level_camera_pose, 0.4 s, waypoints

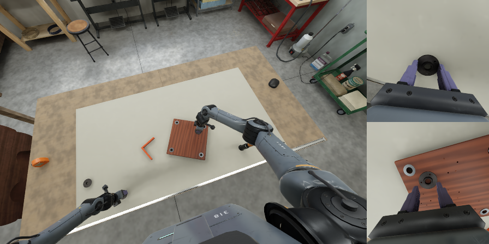R 125 935 307, 1 100 0, -22 0 -97, 44. L -439 1005 -171, -1 100 0, 85 1 53, 50. Base. Camera 1022, 0 93 36, 100 0 0
R531734327501600500478500403044 L390751207499600500585501553050 B500500500

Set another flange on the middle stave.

R531734327500600501478500403044 L390751207500600500585500553042
